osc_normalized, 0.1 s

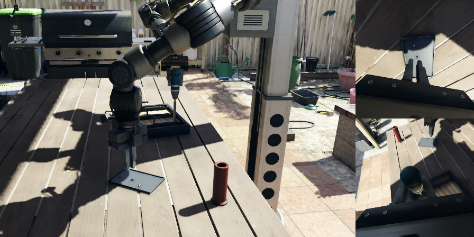R 324 129 212, 1 77 -64, 100 -1 0, 36. L 484 530 59, 0 0 -100, -74 -68 0, 10. Base. Camera 407 1458 543, -7 -94 -34, -100 7 2

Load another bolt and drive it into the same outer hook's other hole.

[0.000, 0.000, 0.000, 0.000, 0.000, 0.000, 0.52, 0.000, 0.000, 0.000, 0.000, 0.000, 0.000, 0.82, 0.000, 0.000, 0.000]
